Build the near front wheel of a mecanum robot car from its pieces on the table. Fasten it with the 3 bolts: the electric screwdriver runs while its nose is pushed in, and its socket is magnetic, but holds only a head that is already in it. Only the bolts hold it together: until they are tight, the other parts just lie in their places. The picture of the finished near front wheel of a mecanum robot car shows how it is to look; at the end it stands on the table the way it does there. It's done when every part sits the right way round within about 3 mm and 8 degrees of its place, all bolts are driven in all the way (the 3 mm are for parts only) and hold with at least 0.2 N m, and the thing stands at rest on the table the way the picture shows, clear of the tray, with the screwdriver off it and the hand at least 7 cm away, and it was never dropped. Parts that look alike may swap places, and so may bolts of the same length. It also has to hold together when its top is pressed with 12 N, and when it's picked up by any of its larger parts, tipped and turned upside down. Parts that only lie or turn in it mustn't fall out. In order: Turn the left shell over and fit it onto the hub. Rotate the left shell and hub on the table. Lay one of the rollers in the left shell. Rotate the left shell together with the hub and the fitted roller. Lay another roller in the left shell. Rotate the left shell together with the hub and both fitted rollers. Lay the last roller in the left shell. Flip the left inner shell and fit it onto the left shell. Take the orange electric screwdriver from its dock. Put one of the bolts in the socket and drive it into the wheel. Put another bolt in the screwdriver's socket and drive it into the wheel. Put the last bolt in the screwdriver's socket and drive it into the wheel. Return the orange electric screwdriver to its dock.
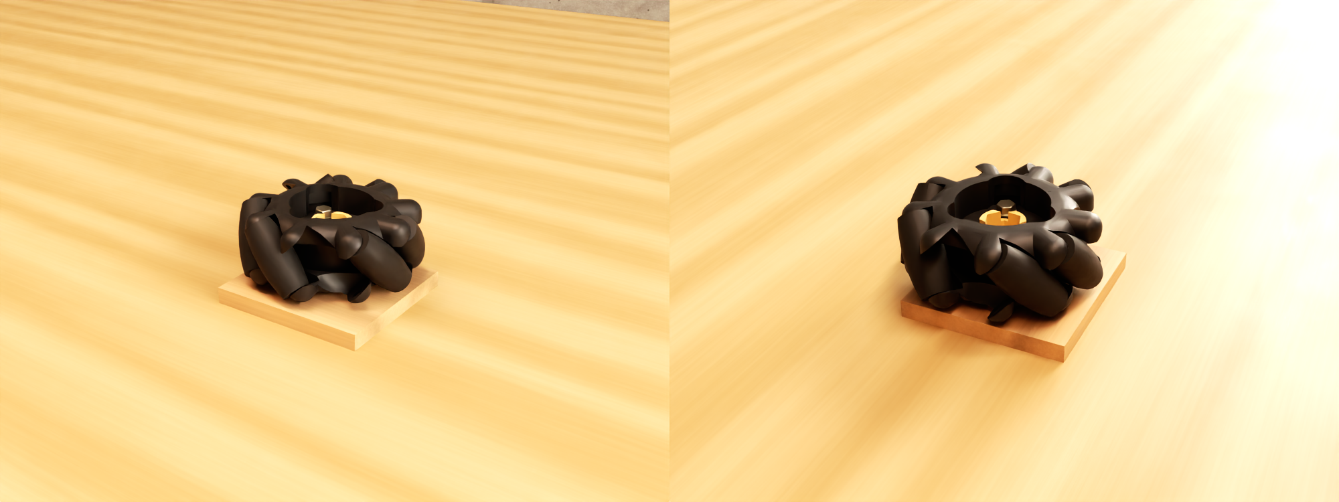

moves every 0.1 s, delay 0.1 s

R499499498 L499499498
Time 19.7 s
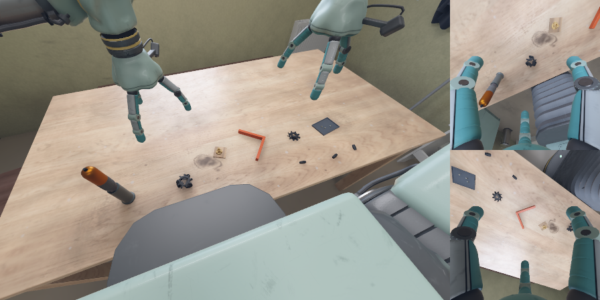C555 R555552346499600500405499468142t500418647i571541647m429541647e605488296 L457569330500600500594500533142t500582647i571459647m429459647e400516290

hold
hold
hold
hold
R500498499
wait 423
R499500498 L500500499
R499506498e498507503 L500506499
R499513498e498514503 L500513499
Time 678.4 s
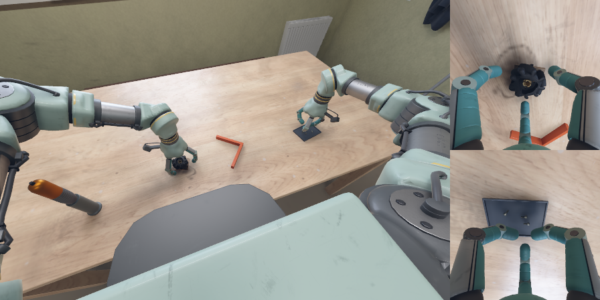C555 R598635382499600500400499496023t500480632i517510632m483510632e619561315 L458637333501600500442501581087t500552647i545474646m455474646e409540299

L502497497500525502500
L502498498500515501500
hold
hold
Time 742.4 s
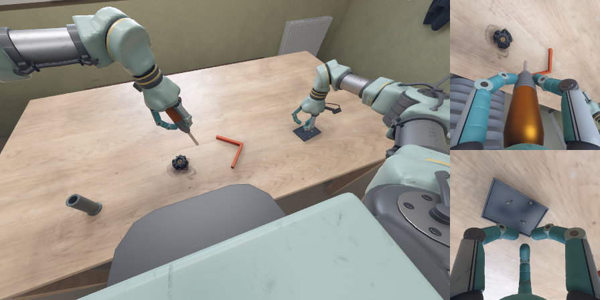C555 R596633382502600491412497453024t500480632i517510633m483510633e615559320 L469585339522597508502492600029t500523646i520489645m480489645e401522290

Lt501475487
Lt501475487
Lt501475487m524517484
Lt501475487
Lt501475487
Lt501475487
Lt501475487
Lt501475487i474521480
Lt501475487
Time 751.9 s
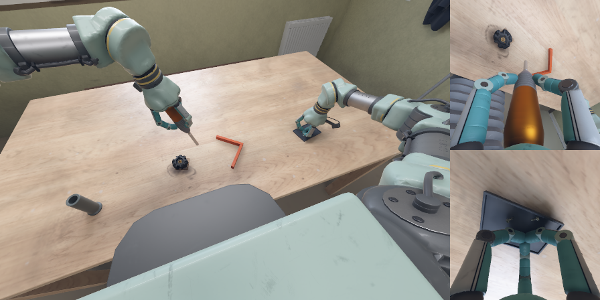C555 R599643381496600508408499462000t500493633i506504633m493504633e622563312 L469585339522597508502492600029t500523646i520490645m480489645e401522290

R499498499 Lt501475487
R499495499 Lt501475487
R499491499 Lt501475487
R498486498 Lt501475487
R493483496499500502500 Lt501475487
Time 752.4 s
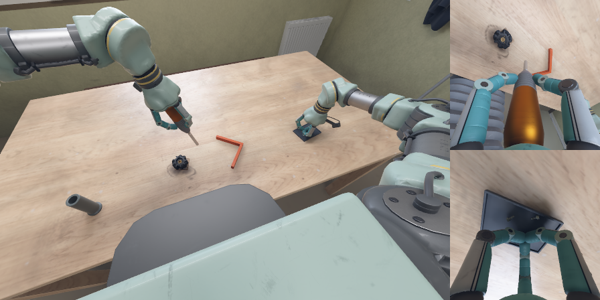C555 R599642381496600508408499462000t500493633i506504633m493504633e622563311 L469585339522597508502492600029t500523646i520490645m480489645e401522290

R485483494498500504500 Lt501475487
R474486491497500508500 Lt501475487
R464489489496500511500 Lt501475487
R455492486495500513500 Lt501475487
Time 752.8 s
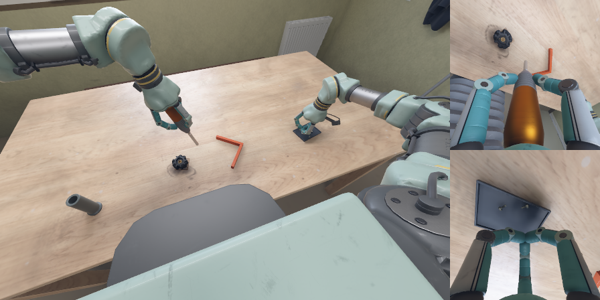C555 R594638379490599506408493462000t500493633i506504633m493504633e622561311 L469585339522597508502492600029t500523646i520490645m480489645e401522290

R449493484494500514500 Lt501475487
R447494482494500515500 Lt501475487
R447494482494500516500 Lt501475487i473522479
R447494482494500516500 Lt501475487
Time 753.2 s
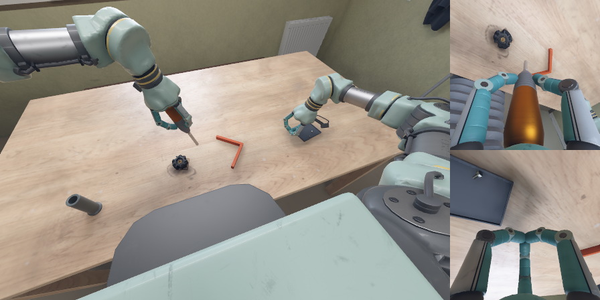C555 R577636374474597499410476463000t500493633i506504633m493504633e621562312 L469585339522597508502492600029t500523646i520490645m480489645e401522290

R447495482493500516500 Lt501475487
R446495482493500516500 Lt501475487
R446495482493500516500 Lt501475487
R446495482493500516500 Lt501475487
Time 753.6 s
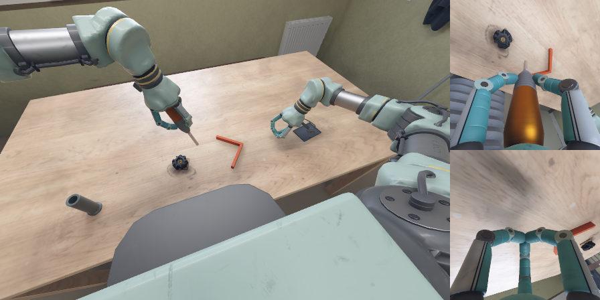C555 R559634368457590492416457466000t500493633i506504633m493504633e619566313 L469585339522597508502492600029t500523646i520490645m480489645e401522290

R446495482493500516500 Lt501475487
R446495483493500516500 Lt501475487
R446495483493500515500 Lt501475487
R446494483494500515500 Lt501475487
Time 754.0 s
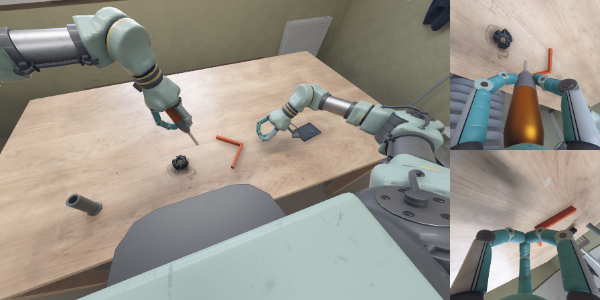C555 R540633363442580485426440470000t500493633i506504633m493504633e616571315 L469585339522597508502492600029t500523646i520490645m480489645e401522290

R446495482493500515500 Lt501475487
R446495482493500516500 Lt501475487
R446496482493499516500 Lt501475487
R446496482493499516500 Lt501475487
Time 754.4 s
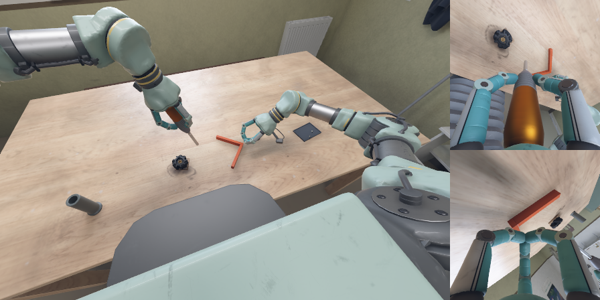C555 R522631357429567479437426475000t500493633i506504633m493504633e611578317 L469585339522597508502492600029t500523646i520490645m480489645e401522290

R446496482493500515500 Lt501475487
R446495481493500515500 Lt501475487
R446495481493500515500 Lt501475487m523516485
R448495482494500514500 Lt501475487
